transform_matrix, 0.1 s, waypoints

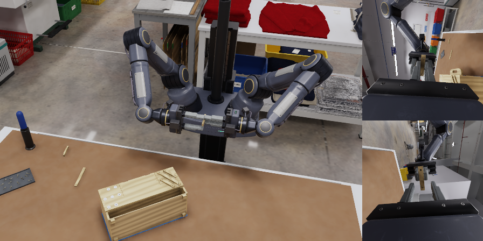R 451 -8 340, 0 100 0, 1 0 100, 44. L 427 12 340, 0 -100 1, 0 -1 -100, 10. Base. Camera 1515 131 1186, -77 -16 -62, -21 98 2
right matrix: -1.000 0.005 -0.002 0.451 -0.002 0.001 1.000 -0.008 0.005 1.000 -0.001 0.340; gripper: 0.044
left matrix: -1.000 -0.004 0.000 0.427 0.000 -0.007 -1.000 0.012 0.004 -1.000 0.007 0.340; gripper: 0.010
base: 0.000 0.000 0.000

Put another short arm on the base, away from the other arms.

right matrix: -1.000 0.006 -0.002 0.451 -0.002 0.000 1.000 -0.008 0.006 1.000 0.000 0.340
left matrix: -1.000 -0.008 0.001 0.427 -0.001 -0.010 -1.000 0.013 0.008 -1.000 0.010 0.339; gripper: 0.000
